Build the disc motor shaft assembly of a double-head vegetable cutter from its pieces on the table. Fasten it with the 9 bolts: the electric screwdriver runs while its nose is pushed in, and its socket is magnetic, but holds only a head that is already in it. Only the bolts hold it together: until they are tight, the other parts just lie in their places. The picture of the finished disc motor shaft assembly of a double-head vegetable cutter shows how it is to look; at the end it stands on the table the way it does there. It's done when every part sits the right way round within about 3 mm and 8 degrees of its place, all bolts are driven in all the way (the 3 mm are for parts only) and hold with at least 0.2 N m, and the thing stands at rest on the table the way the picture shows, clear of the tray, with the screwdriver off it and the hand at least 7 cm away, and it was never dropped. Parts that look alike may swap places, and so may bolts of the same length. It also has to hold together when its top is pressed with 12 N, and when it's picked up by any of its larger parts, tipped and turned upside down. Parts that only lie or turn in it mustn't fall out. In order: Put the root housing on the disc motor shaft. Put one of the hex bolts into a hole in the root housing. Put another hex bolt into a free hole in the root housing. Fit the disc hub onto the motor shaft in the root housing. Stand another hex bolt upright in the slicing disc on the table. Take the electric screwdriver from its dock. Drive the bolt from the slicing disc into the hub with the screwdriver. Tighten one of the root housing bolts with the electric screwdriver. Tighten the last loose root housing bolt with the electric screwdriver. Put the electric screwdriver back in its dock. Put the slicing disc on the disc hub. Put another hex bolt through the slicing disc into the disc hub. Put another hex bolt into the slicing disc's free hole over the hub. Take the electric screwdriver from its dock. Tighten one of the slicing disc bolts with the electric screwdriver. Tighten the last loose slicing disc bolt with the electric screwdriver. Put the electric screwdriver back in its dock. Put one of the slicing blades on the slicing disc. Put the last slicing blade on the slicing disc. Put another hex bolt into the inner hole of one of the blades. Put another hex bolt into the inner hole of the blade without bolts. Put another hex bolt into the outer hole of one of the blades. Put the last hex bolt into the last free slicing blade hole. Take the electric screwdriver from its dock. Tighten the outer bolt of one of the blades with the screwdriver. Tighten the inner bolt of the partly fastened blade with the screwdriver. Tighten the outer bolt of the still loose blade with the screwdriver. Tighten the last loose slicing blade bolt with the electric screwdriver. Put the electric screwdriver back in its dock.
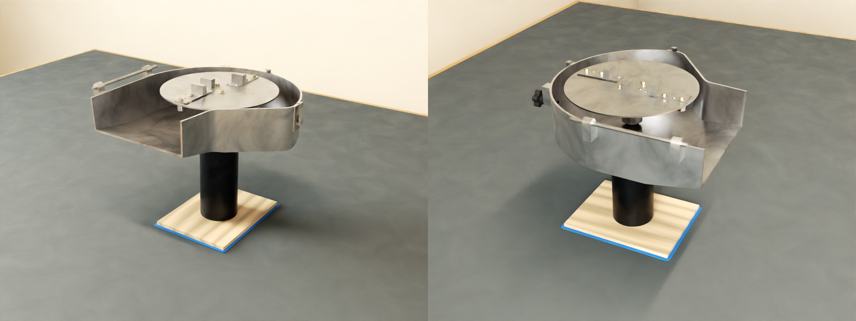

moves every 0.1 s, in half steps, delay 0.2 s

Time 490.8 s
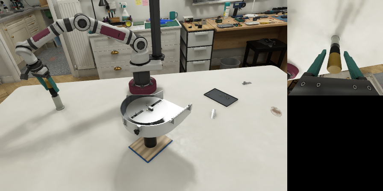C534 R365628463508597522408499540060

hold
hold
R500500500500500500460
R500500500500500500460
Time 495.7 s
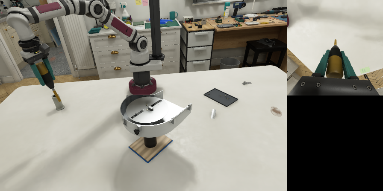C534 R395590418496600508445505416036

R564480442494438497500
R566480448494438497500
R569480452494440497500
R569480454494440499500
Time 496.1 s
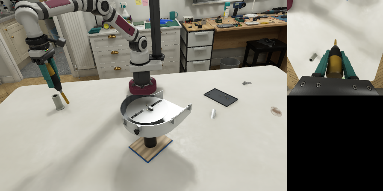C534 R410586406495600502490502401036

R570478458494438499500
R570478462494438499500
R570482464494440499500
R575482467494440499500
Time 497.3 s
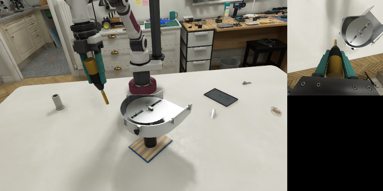C534 R458576385504599487597492475036

R584492492492440501500
R584494496492440501500
R580498499490440501500
R573502502490444501500
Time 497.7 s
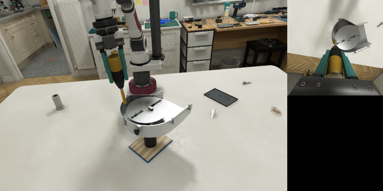C534 R475574383510598484597494522036

R563506505492454501500
R539516504496472500500
R516524502498488500500
R504518502
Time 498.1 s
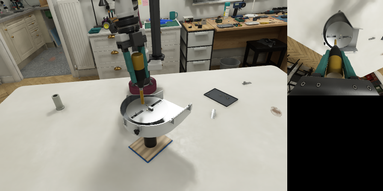C534 R491575383515597483580498560036

hold
hold
hold
hold
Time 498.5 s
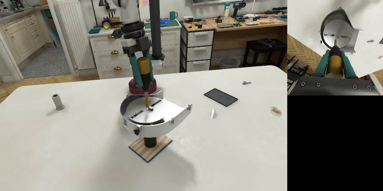C534 R493579383516597483577499564036

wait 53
R500502502
R498506504
R497508506
R496506504
R498506502
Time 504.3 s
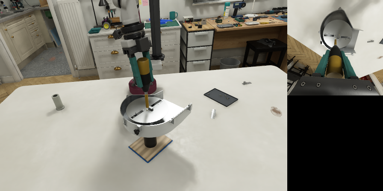C534 R493580383516597483577499564036

R500506500
R502506500
R500506500
R498506500
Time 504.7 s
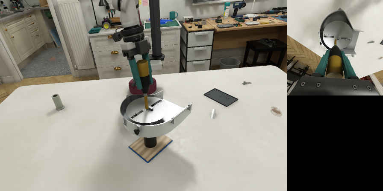C534 R492582384516597483577499564036

R500504498
R500506498
hold
R498506500
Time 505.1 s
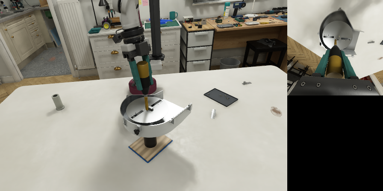C534 R492583384516597483577499564036

hold
hold
R500506500
hold
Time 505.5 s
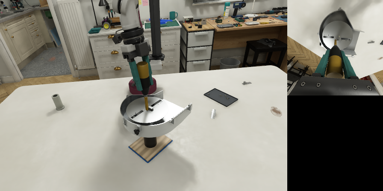C534 R492583384516597483577499564036

R500504500
hold
R500506500
R500508500
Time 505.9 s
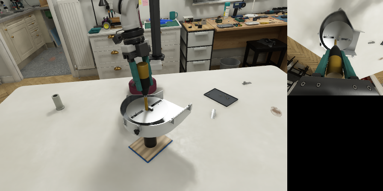C534 R492583384515597483577499564036

hold
R500508500
hold
R500508500
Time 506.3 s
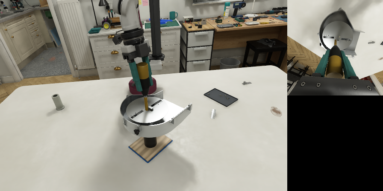C534 R492584384516597483577499564036

R500508500
hold
hold
hold
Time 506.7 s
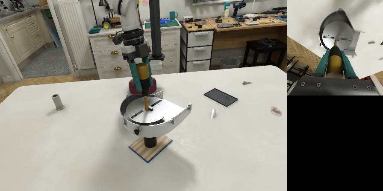C534 R492584384516597482577499564036

hold
hold
hold
hold
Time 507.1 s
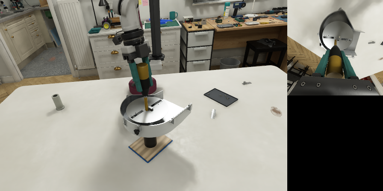C534 R492584384516597483577499564036

hold
hold
R500508500
R500510500
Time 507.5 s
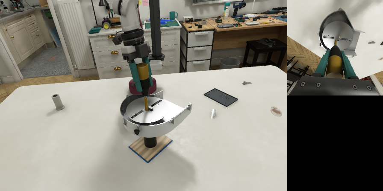C534 R492584384516597483577499564036

hold
hold
R502508500
hold
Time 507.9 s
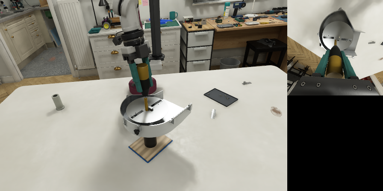C534 R492585384516597482577499564036

hold
hold
hold
hold
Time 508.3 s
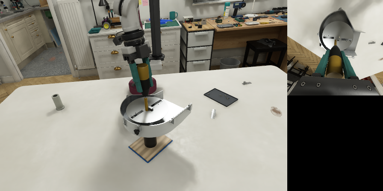C534 R492585384515597483577499564036

hold
hold
hold
hold
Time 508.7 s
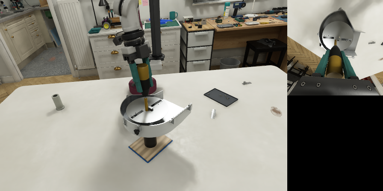C534 R492585384515597483577499564036

hold
hold
R500508500
hold
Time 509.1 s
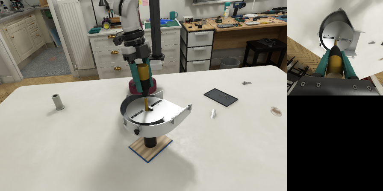C534 R492585384515597483577499564036

hold
hold
R500508500
hold
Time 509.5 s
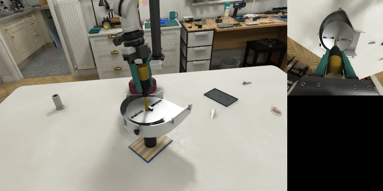C534 R492585384516597483577499564036

hold
R500506500
hold
hold
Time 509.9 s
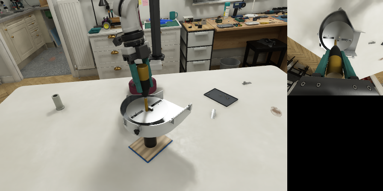C534 R492585384516597482577499564036

hold
R500508500500500500500
hold
hold
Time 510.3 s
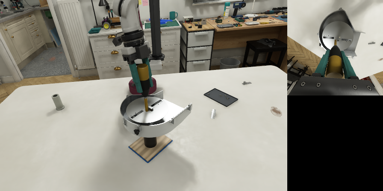C534 R492585384516597483576499565036

hold
hold
hold
R500508500
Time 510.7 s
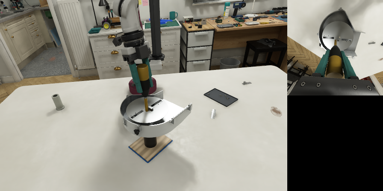C534 R492585384516597482576499565036

hold
hold
hold
hold
hold
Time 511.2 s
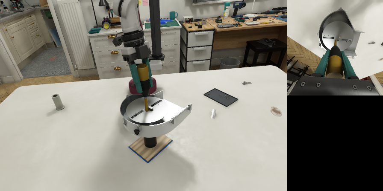C534 R492585384516597482576499565036

hold
hold
hold
hold
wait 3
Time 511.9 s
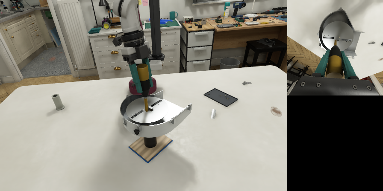C534 R492585384516597482576499565036

hold
hold
hold
hold
hold
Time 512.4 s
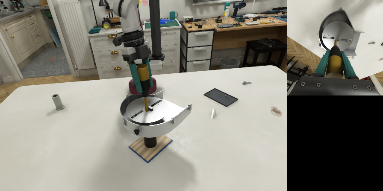C534 R492585384516597482576499565036

R502502500
R502494500
R502488500
R500484500
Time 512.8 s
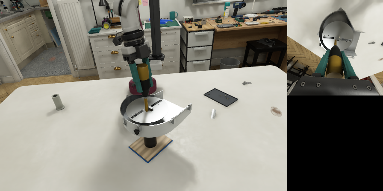C534 R492584384515597483576499565036

R500484502
hold
R500496500
hold
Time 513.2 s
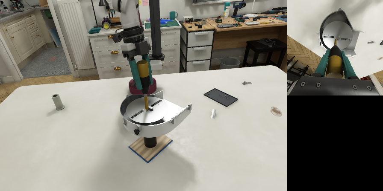C534 R492582384516597483576499565036

hold
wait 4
R500490500
R500480502
R501482512
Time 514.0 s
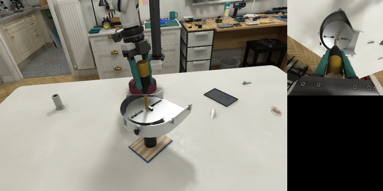C534 R492582384516597483576499565036

R505488522
R505498528
R505502526
R504502514
